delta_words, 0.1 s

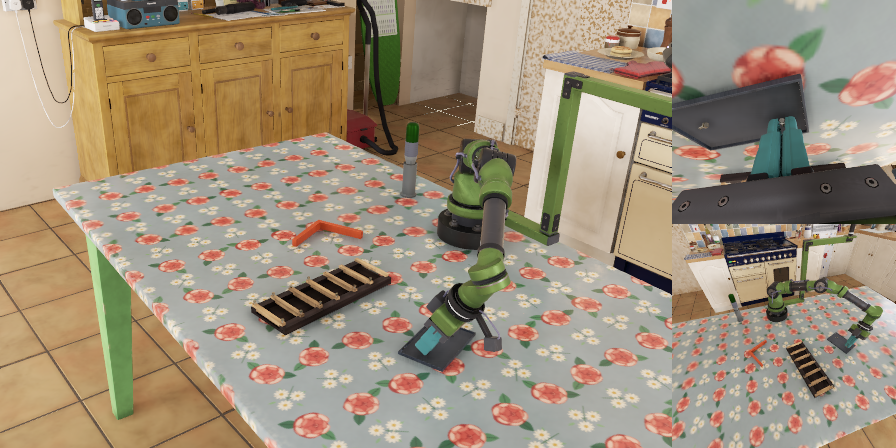R 187 788 1115, -40 87 30, -61 0 -79, 6. Camera 814, 1 43 90, 100 -2 0

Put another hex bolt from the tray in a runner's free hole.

R up 4 ccw 6 close 6
